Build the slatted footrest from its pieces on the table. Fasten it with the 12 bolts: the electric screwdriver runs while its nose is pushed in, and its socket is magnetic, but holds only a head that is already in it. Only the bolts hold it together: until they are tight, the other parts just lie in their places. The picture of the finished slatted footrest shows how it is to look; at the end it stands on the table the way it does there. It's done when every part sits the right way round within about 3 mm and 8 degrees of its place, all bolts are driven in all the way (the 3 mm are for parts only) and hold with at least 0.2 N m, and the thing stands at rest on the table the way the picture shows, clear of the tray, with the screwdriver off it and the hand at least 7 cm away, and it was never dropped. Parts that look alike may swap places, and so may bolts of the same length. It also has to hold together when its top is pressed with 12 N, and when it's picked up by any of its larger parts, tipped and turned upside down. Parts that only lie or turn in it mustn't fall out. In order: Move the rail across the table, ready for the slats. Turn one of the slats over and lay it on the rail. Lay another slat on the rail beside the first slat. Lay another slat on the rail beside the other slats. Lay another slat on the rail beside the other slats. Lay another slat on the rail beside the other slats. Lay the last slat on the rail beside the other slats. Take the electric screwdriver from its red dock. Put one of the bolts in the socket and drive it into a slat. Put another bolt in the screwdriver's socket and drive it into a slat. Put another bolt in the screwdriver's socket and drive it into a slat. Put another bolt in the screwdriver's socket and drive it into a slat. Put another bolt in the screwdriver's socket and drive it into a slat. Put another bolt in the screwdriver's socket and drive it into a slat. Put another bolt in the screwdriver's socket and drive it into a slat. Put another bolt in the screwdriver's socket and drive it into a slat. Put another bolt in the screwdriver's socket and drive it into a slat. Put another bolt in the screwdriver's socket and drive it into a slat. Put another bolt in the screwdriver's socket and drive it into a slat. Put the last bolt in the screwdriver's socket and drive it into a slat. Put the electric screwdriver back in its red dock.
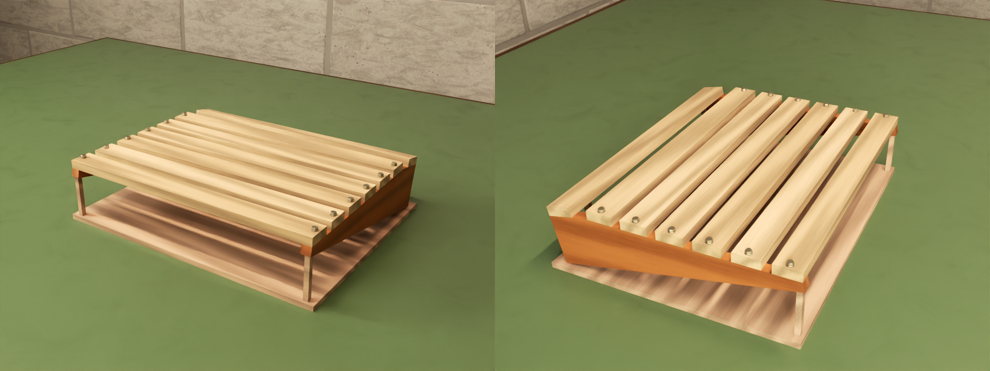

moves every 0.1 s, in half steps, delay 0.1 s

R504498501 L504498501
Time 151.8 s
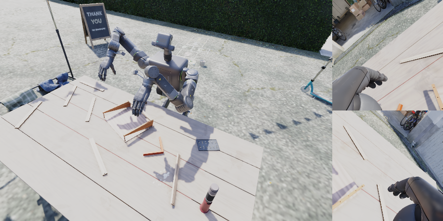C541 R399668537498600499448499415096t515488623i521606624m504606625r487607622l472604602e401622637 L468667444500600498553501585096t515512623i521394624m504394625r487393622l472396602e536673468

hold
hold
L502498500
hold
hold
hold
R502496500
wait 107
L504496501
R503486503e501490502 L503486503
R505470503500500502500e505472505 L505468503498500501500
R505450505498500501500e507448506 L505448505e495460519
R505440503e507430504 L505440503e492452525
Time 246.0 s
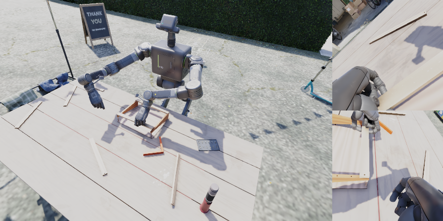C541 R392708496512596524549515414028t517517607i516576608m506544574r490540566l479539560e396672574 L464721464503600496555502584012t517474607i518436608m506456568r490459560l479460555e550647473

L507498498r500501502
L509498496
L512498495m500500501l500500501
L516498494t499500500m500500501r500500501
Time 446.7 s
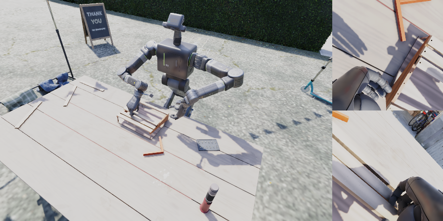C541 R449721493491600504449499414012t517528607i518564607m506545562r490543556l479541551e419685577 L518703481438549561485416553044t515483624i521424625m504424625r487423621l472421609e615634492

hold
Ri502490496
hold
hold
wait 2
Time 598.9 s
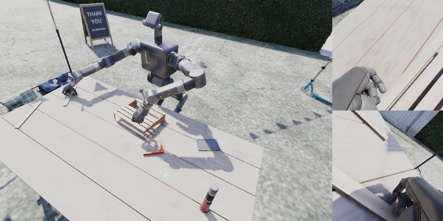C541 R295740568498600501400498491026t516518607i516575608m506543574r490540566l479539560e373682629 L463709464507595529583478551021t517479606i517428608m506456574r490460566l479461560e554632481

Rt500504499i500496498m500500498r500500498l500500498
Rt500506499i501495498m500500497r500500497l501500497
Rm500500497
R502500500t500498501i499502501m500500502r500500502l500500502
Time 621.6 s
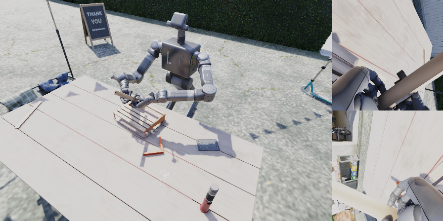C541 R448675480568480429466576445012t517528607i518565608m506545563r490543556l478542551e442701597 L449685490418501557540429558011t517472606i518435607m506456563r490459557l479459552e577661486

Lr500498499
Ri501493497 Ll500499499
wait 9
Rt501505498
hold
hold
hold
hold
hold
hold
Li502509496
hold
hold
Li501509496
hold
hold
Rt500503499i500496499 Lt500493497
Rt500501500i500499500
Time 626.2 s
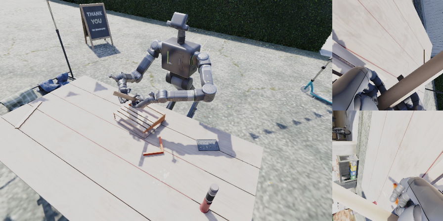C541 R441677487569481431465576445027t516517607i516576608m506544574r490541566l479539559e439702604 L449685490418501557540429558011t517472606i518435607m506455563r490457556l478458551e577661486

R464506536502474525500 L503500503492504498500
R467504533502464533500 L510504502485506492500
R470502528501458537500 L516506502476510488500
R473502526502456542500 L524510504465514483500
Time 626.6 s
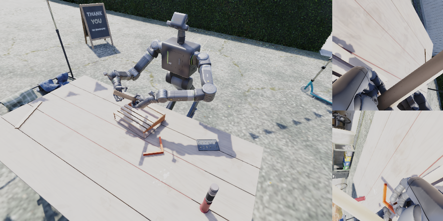C541 R434680495584496446464570439027t516517607i516576608m506544574r490541566l479539559e430694604 L450686490420508559539432562011t517471606i518435607m506455563r490457556l478458551e577659486

R477504527502456542500 L528514505456520479500
R477504527501456544500 L531516508451522475500
R479504528501454544500 L531516508449522475500
R479504526501454544500 L532518510449522475500e497456495
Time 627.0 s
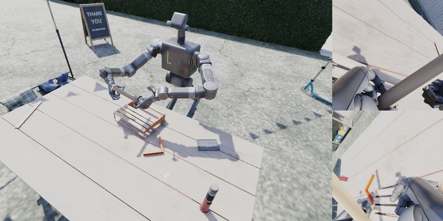C541 R429682501594522474465560428027t516517607i516576608m506544574r490541566l479539559e424682599 L456690490432538563540447575011t517471606i518435607m506455563r490457556l478458551e578652484

R479504526502456542500 L532520510449522475500
R481504526503456544500 L532518512449522475500
R481504526503456544500 L532520514449522473500
R483504525501456544500 L530520514449522475500
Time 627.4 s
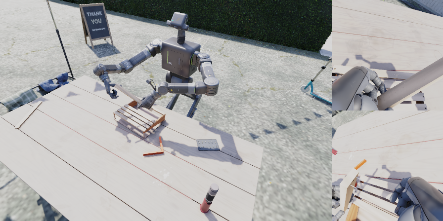C541 R424685507587550503473553420027t516517607i516576608m506544574r490541566l479539559e421671593 L463695491450569552544468584011t517471606i518435607m506455563r490457556l478458551e577645484

R483504525502456542500 L530520512449522475500
R485504527502456542500 L530522512449522475500e480470499
R485504527501454544500 L530524514452520476500
R487508528501456544500 L526532513458518477500
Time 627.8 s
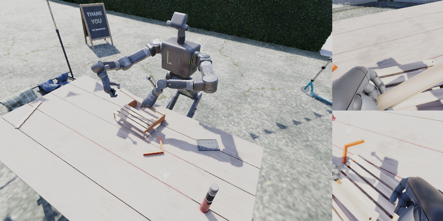C541 R420687513565571527484547413027t516517607i516576608m506544574r490541566l479539559e420664589 L469701492470591530554490584011t517471606i518436607m506455563r490457556l478458551e573640484

R487506528501456544500 L520536511466516481500
R488508530504456542500 L516538508474512487500
R488506530504456542500 L511534507485506494500
R488508532502456542500 L505528503
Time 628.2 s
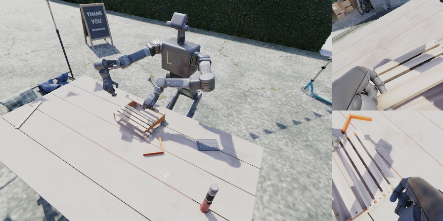C541 R416689518535584542496546411027t516517607i516576608m506544574r490541566l479539559e419662590 L473707493483598512561501579011t517471606i518436607m506455563r490457556l478458551e570640484

R488510530502458540500 L501518502
R489510528501462535500 L500506502500500500500
R492508523501470529500e489496520
R496504517501478519500
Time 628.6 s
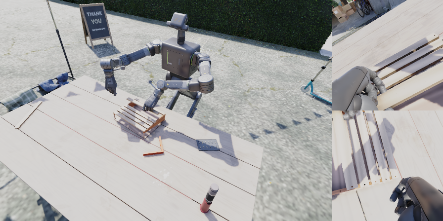C541 R411691525494588548510548413027t516517607i516576608m506544574r490541566l479539559e416661595 L473711493484598510561502579011t517471606i518436607m506455563r490457556l478458551e569642484

R498500510501486511500 L502498500
R501500504501494504500
hold
hold
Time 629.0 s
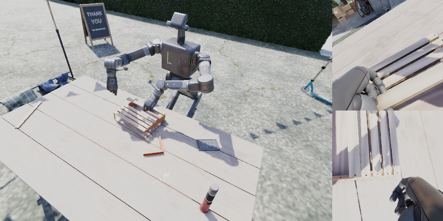C541 R410692526483586548514550414027t516517607i516576608m506544574r490541566l479539559e416661596 L473711493484598510561502579011t517471606i518436607m506455563r490457556l478458551e569642484

hold
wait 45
R499500504498500500500 L501500502
R499504506495500497500 L501504502i502509495
R493512513490502489500 L501512502498502501500
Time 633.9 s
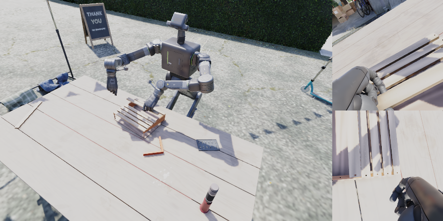C541 R410692526484586547513550414027t516517607i516576608m506544574r490541566l479539559e416661596 L473711493484598510561502579011t517471606i518436607m506455563r490457556l478458551e569642484

R485522517484502482500 L500518502497502503500
R480532524478502474500 L501524504497502503500i501509496
R475540527473504468500 L501526502e498514501
R474544529471504468500 L500524502498500501500
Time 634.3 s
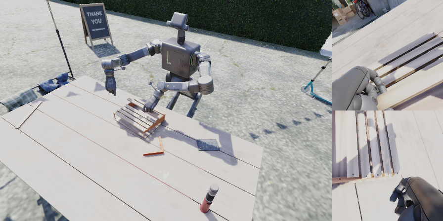C541 R408697529494592539518539410027t516517607i516576608m506544574r490541566l479539559e414666603 L473715493483598509562504578011t517471606i518436607m506455563r490457556l478458551e569645484

R479542528474504471500 L500518500
R484534523479504476500 L502514500497500497500
R490522516486502482500 L502508499493500494500
R494512509490502489500 L502506500492500490500
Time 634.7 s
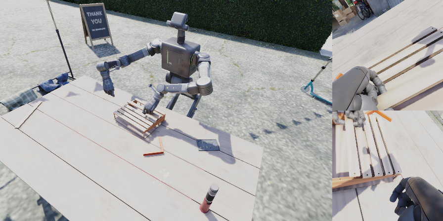C541 R404706533516597521521517404027t516518607i516576608m506544574r490541566l479539559e413674616 L473720493483598507562505578011t517471606i518436607m506455563r490457556l478458551e567647485

L502502500491500487500
L501500502491500487500
L501500502489500487500
L502500500489500487500
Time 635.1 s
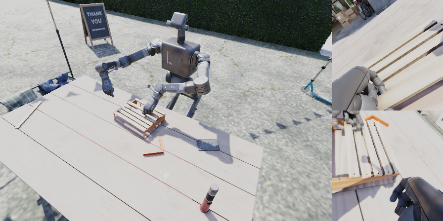C541 R403707534519597518521513403027t516518607i516576608m506544574r490541566l479539559e414675617 L473721493492600500563505578011t517471606i518436607m506455563r490457556l478458551e562646485

L502500500491500487500e470486505
L502500500492500490500
L502500500496500493500
L502498500497500495500
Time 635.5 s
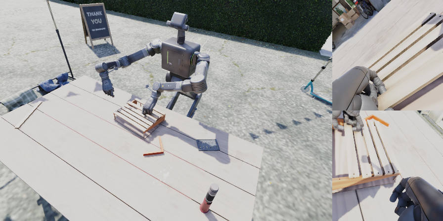C541 R403707534519597518521514403027t516518607i516576608m506544574r490541566l479539559e413675617 L474721493499600495563505577011t517471606i518436607m506455563r490457556l478458551e558644486

L502498500
hold
hold
hold
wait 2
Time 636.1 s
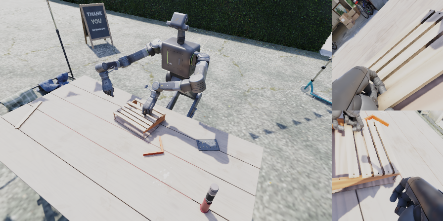C541 R403707534519597518521514403027t516518607i516576608m506544574r490541566l479539559e413675617 L474721493501600493563504577011t517471606i518436607m506455563r490457556l478458551e557644486

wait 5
L503498503
L505498505500498500500
L504498507500496500500
hold
hold
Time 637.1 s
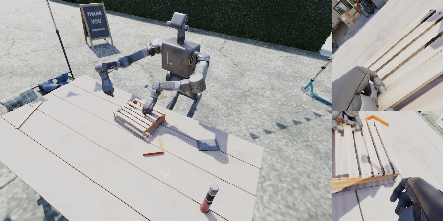C541 R403707534519597518521514403027t516518607i516576608m506544574r490541566l479539559e413675617 L474721494501600494562504578011t517471606i518436607m506455563r490457556l478458551e556644486

hold
L504498501
L504498499
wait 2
L502496500
L500496502
hold
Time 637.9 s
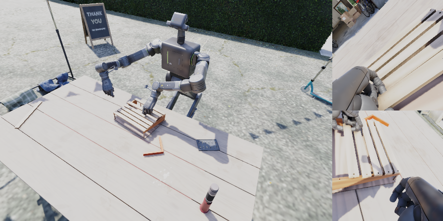C541 R403707534519597518521514403027t516518607i516576608m506544574r490541566l479539559e413675617 L474721494501600494562504579011t517471606i518436607m506455563r490457556l478458551e556644486

L501498502
L504500501500502500500
L506500500
hold
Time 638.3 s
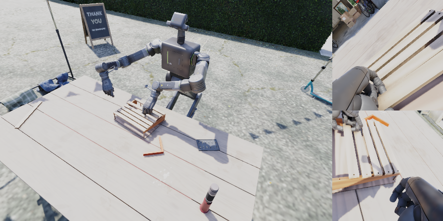C541 R403707534519597518521514403027t516518607i516576608m506544574r490541566l479539559e413675617 L474721494501600494562504578011t517471606i518436607m506455563r490457556l478458551e557645486

hold
L502496500
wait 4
L504498499
hold
L502498500
Lt499493497
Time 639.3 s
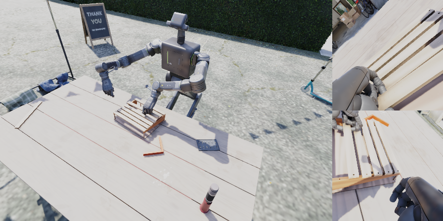C541 R403707534519597518521514403027t516517607i516576608m506544574r490541566l479539559e413675617 L474721494501600493563504578011t517472606i518436607m506455563r490457556l478458551e557644486

L501498502
hold
hold
Lt500493497
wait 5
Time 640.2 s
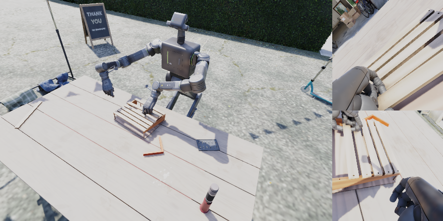C541 R403707534519597518521514403027t516518607i516576608m506544574r490541566l479539559e413675617 L474721494501600494562504578011t517471606i518436607m506455563r490457556l478458551e557645486

L504498499
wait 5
Li502508497
Lt499494497i501507497
L502498500t499496498i501506498
L500498500t499498498i500504498
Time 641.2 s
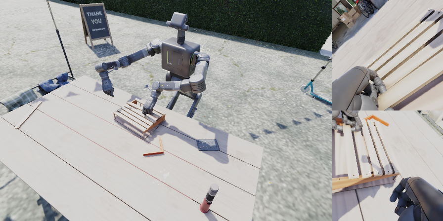C541 R403707534519597518521514403027t516518607i516576608m506544574r490541566l479539559e413675617 L474721494501600493562504578011t517471606i518435607m506455563r490457556l478458551e557645486

Lt499499499m500500501l500500501
Lt499500499i500503499m500500502r500500501
Lm500501503r500501502l501501502
Lt500500499i501502499m500501503r500501503l501501503
